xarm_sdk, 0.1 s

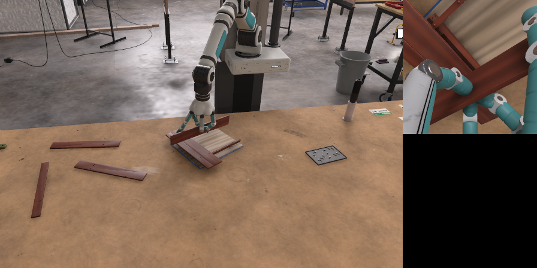R 599 -339 107, 3 -4 -100, 88 47 1, 4, tips 0 -9 133, 90 -29 145, 6 9 133, -6 8 133, -97 -32 142. Base. Camera 1744 -494 864, -82 11 -56, 14 99 0
arm.set_servo_cartesian([598.9, -338.7, 107.0, 179.6, 2.6, 118.0])
arm.set_gripper_position(21)
arm.move_thumb(0.0, -9.2, 133.1)
arm.move_index(89.5, -29.3, 145.1)
arm.move_middle(6.2, 8.6, 133.0)
arm.move_ring(-5.6, 8.4, 133.5)
arm.move_little(-96.5, -31.5, 142.2)
base.move(0.0, 0.0, 0.0)

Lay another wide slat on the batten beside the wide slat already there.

arm.set_servo_cartesian([600.2, -339.9, 104.0, 178.0, 5.7, 102.9])
arm.set_gripper_position(0)
arm.move_thumb(0.0, -3.2, 128.2)
arm.move_index(89.4, -29.5, 144.4)
arm.move_middle(4.2, 3.6, 129.1)
arm.move_ring(-2.1, 2.4, 128.7)
arm.move_little(-99.4, -32.4, 140.2)
